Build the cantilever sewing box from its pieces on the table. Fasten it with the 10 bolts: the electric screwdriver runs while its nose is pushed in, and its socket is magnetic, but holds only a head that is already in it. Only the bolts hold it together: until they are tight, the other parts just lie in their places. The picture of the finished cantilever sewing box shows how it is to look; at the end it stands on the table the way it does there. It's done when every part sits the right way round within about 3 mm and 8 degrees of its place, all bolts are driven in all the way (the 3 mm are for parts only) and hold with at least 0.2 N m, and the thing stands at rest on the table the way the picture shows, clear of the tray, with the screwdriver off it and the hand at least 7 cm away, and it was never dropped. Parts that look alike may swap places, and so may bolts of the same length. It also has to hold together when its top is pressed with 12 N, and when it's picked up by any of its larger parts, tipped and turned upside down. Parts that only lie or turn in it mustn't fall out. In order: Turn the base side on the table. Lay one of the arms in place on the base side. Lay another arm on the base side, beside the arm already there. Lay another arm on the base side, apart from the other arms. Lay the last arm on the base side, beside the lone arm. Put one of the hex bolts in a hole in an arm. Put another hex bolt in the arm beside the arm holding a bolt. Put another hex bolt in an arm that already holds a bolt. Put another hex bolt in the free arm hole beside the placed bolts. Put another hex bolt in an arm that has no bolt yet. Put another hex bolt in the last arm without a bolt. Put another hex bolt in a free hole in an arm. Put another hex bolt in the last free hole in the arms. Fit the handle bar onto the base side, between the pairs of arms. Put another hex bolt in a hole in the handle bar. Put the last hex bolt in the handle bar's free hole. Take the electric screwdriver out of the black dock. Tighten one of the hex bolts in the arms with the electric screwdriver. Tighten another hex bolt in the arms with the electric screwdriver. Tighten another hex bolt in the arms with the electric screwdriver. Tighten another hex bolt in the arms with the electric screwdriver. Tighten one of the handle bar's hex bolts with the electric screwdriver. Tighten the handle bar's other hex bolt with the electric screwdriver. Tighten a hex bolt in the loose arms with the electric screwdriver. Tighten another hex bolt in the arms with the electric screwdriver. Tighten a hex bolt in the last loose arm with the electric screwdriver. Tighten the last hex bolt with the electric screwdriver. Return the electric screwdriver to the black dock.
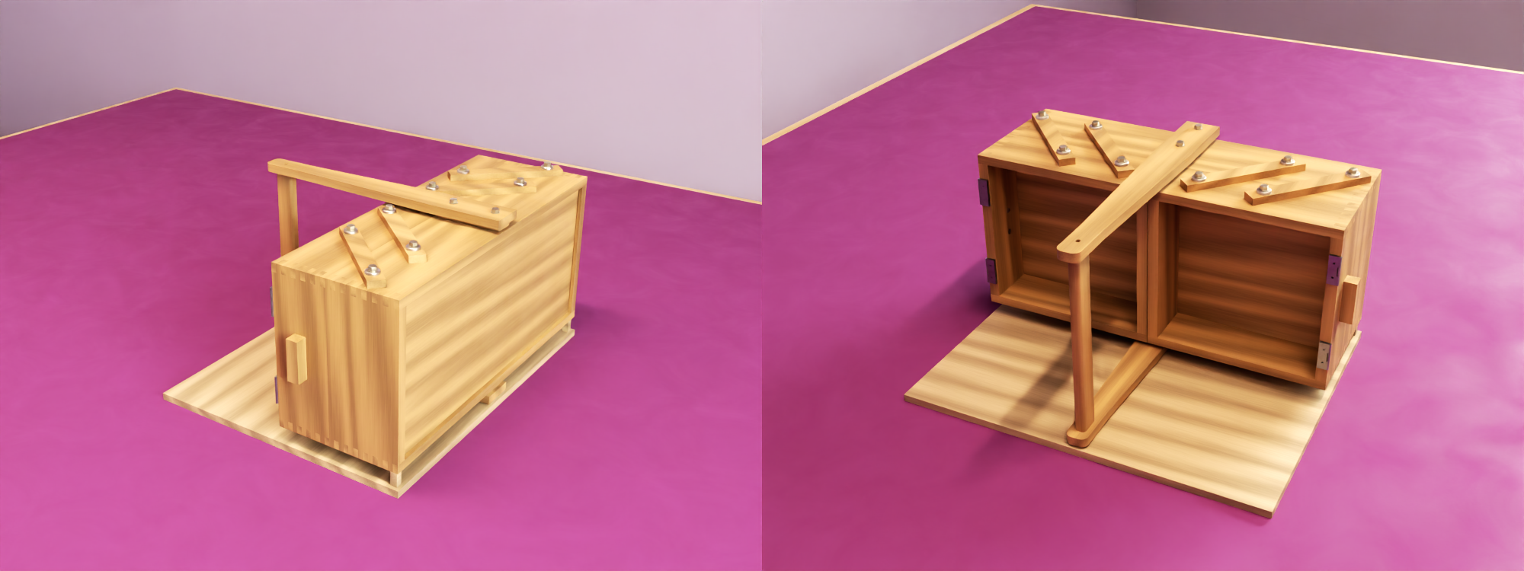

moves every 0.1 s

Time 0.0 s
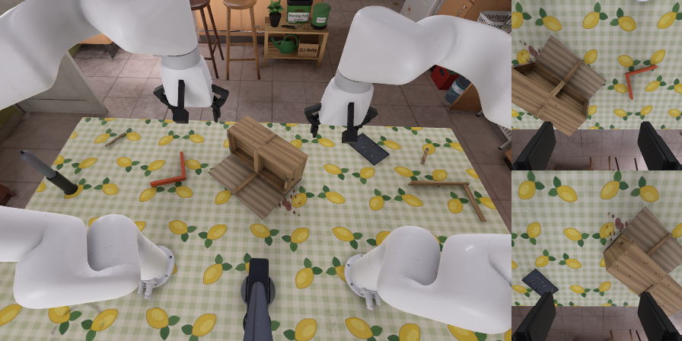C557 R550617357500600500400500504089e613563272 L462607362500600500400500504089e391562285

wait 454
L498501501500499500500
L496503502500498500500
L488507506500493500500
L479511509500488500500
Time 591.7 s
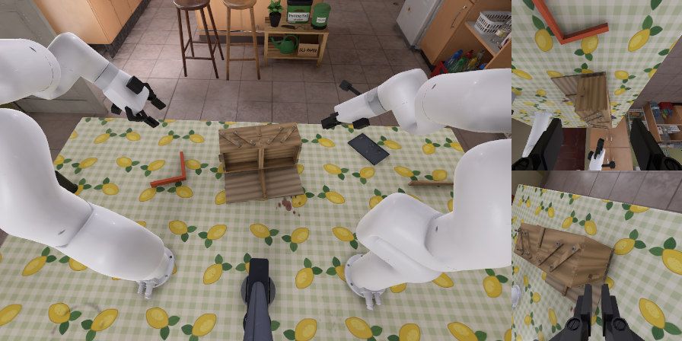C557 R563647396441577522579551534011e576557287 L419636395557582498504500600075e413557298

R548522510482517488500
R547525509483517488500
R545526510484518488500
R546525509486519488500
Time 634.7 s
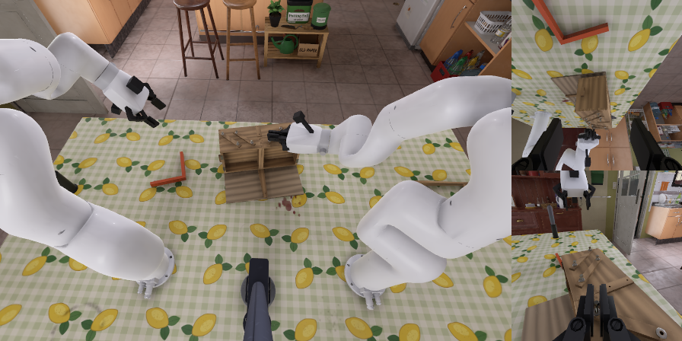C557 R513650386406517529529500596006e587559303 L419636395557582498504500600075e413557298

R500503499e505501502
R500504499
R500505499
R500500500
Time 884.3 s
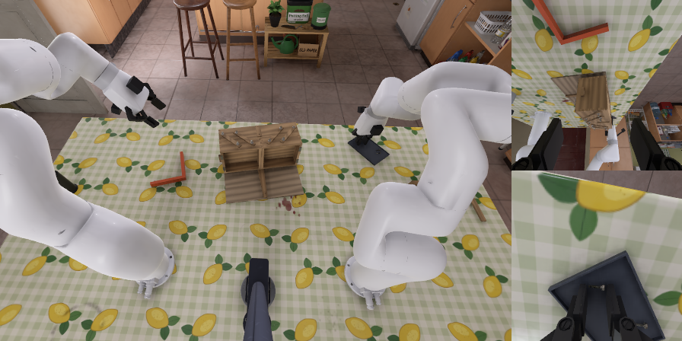C557 R613693417500600500599500512022e593575331 L419636395557582498504500600075e413557298

R500489503500512500500
R500488504500521500500
R501489504501530500500
R501491502500537500500
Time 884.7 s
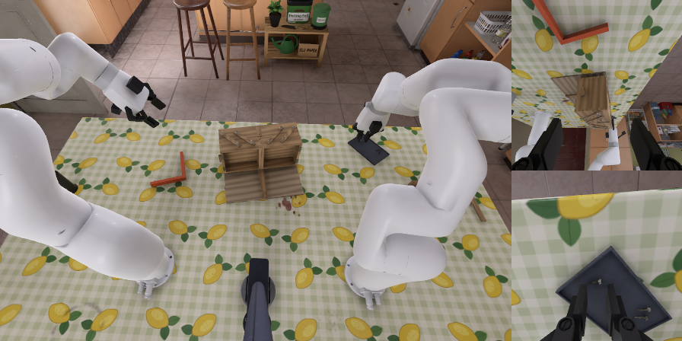C557 R613690418500600500599500489022e591574330 L419636395557582498504500600075e413557298

R501492502500540500500
R501493503500542500489
R501493502500543500500
R501493502500543500500
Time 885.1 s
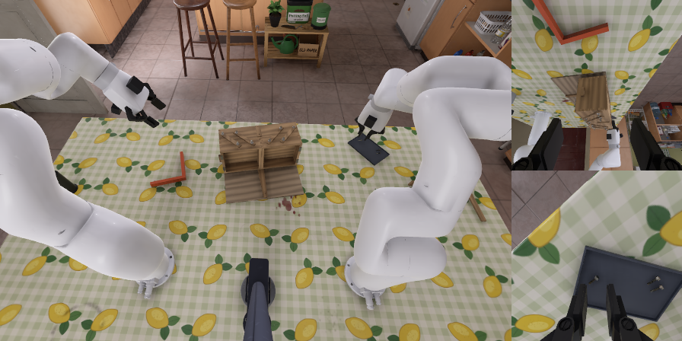C557 R614686419500600501577501436022e588573330 L419636395557582498504500600075e413557298

R500493502500542499500
R500494502499538500500
R500496502499532500500
R501496502500524500500
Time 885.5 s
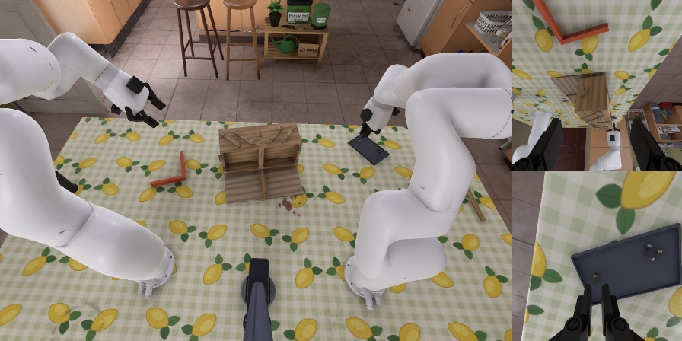C557 R614683420500600500524500403011e585573331 L419636395557582498504500600075e413557298

R499498501500514500500
R501499500500507500500
hold
hold
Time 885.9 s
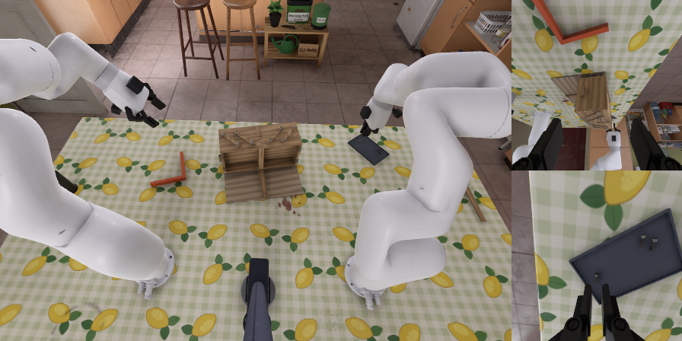C557 R614683420500600500511500401011e584573331 L419636395557582498504500600075e413557298

hold
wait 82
R500502501
R502505501
R504510500
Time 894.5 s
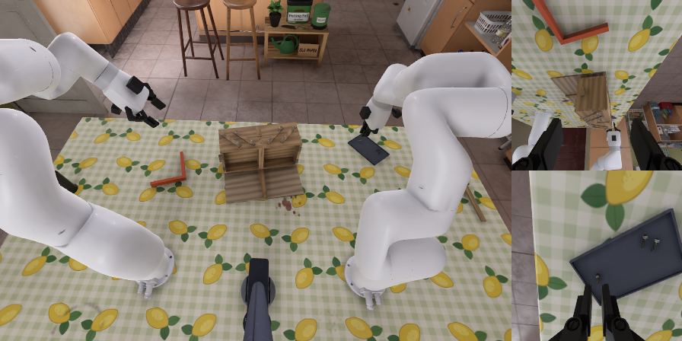C557 R614684420500600500511500401011e584574331 L419636395557582498504500600075e413557298

R506512499500499500500
R505514500
R504515500
R503512500
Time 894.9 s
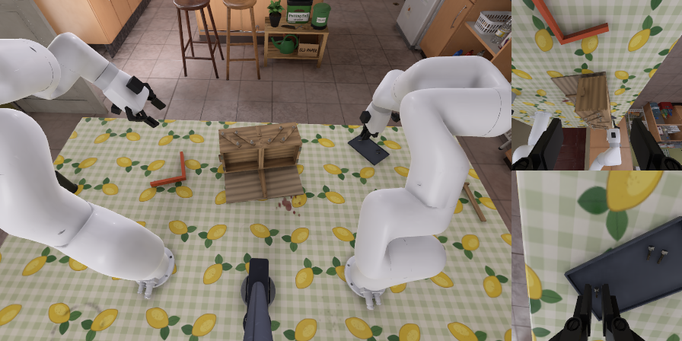C557 R616689420500600500512500401011e585576334 L419636395557582498504500600075e413557298

R502507501
R501506501
R500506501
R500504501
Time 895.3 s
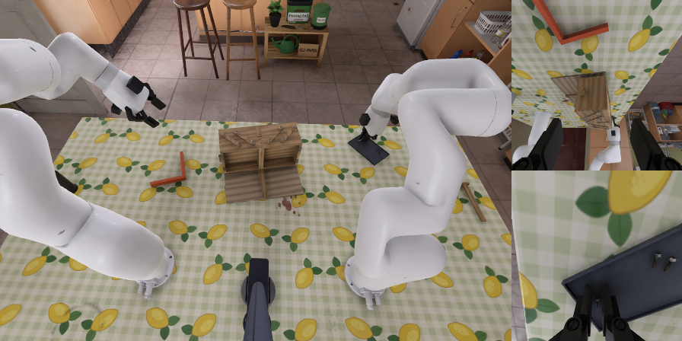C557 R617692421500600500512500401011e585577335 L419636395557582498504500600075e413557298

R499503500
R499502500
hold
R500501500
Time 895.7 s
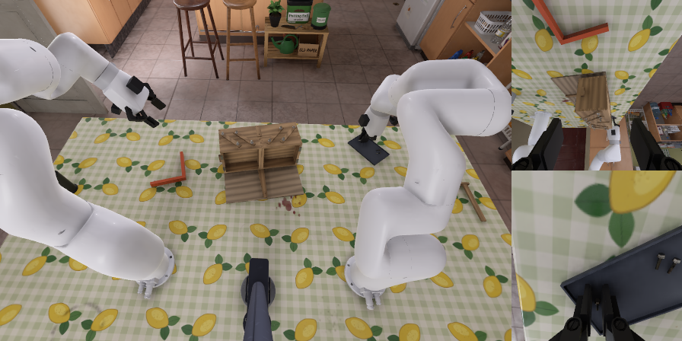C557 R616694421500600500512500401011e585578336 L419636395557582498504500600075e413557298

R500501500500500500489
hold
hold
hold
hold
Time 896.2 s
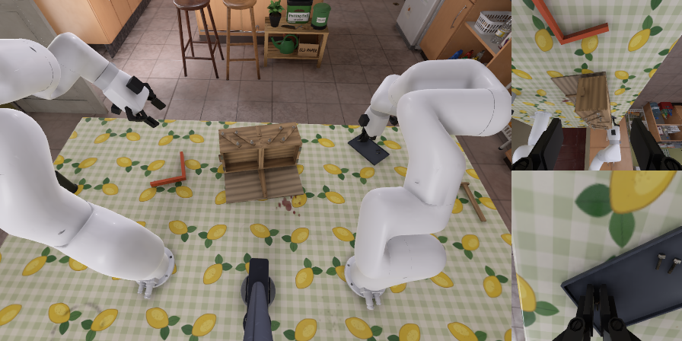C557 R616694421500600500512500401007e585578336 L419636395557582498504500600075e413557298

hold
hold
hold
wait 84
R500499500
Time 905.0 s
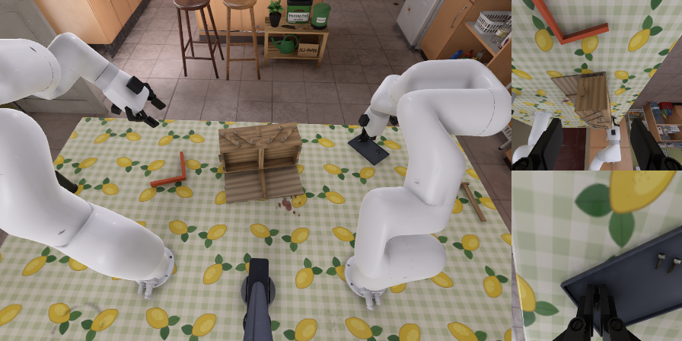C557 R616694421500600500512500401006e585578336 L419636395557582498504500600075e413557298

R500497500
R497490499500497501500
R493479498501492503500
R487471497501485507500
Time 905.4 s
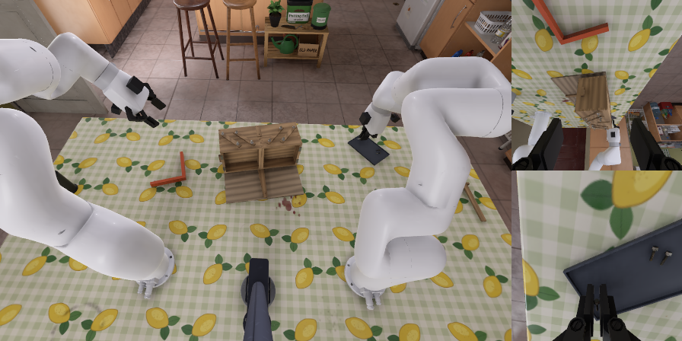C557 R614688420497600501520501402006e586576333 L419636395557582498504500600075e413557298

R480468497502476511500
R474470496503469515500
R469471495505465517500
R467471494508463518500
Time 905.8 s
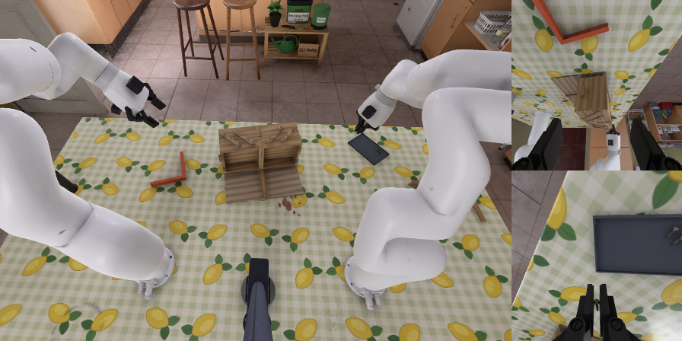C557 R603676418477597500559514420006e590570327 L419636395557582498504500600075e413557298

R465472494511463518500
R466474494513464519500
R465475492515464519500
R465475492517466519500
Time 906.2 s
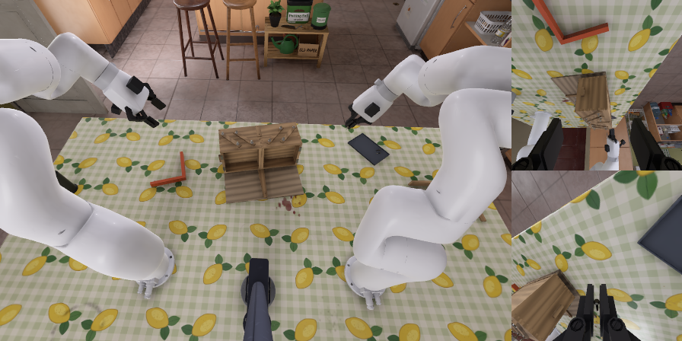C557 R589665415453588500582544464006e593567321 L419636395557582498504500600075e413557298

R464476492519467519500
R465477491521468519500
R466476491523470518500
R465474492526472519500
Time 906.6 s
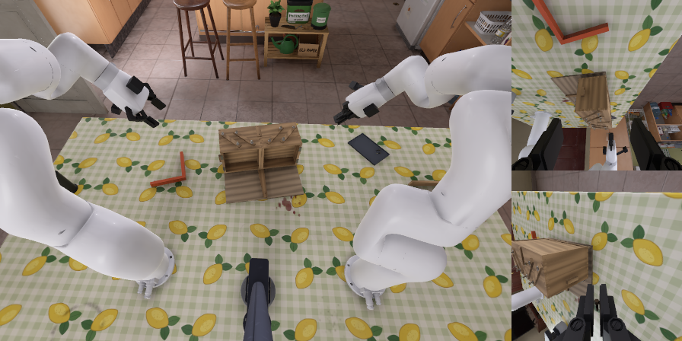C557 R577656412435576500575565511006e594565317 L419636395557582498504500600075e413557298

R463475493527473519500
R464478493528475519500
R464478493530477519500
R464482491531479518500
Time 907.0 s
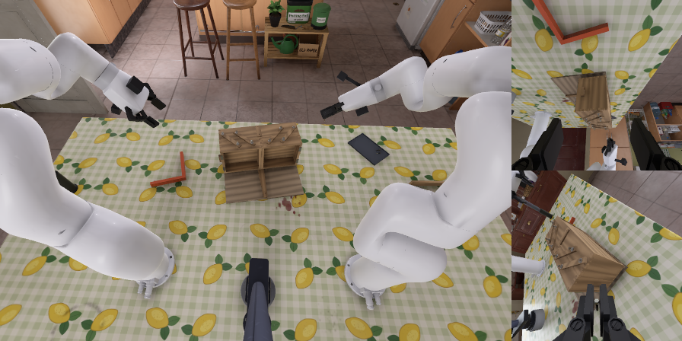C557 R559646408416554499539563567006e595564315 L419636395557582498504500600075e413557298

R463484490533481519500
R463490490533484518500
R464498491535486518500
R466505492533488517500
